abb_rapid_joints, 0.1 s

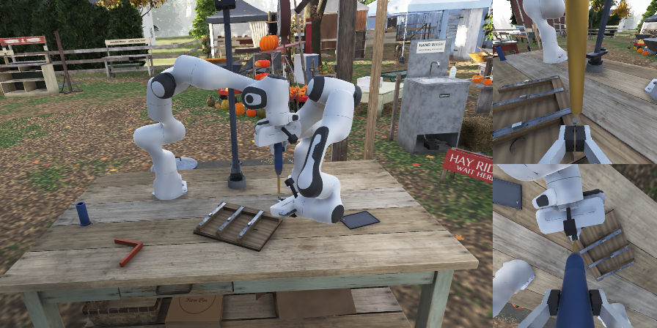R joints 32 20 30 92 -11 70 34, 417 190 349, 1 1 -100, 50 -87 0, 32. L joints -25 38 28 121 32 91 27, 425 196 124, -75 -63 -19, -65 76 0, 2. Camera 1645 70 798, -93 -1 -38, 1 100 -5
T_ROB_R: MoveAbsJ [31.9,20.4,29.6,91.5,-10.8,70.5,33.7], vmax, fine, tool0;
T_ROB_R: g_MoveTo 32.1;
T_ROB_L: MoveAbsJ [-24.6,37.6,27.7,120.8,32.0,90.5,27.5], vmax, fine, tool0;
T_ROB_L: g_MoveTo 1.6;

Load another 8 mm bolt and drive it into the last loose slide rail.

T_ROB_R: MoveAbsJ [31.9,20.4,29.6,91.4,-10.8,70.6,33.8], vmax, fine, tool0;
T_ROB_R: g_MoveTo 0.0;
T_ROB_L: MoveAbsJ [-24.5,37.7,27.7,120.8,31.9,90.6,27.5], vmax, fine, tool0;
T_ROB_L: g_MoveTo 0.1;
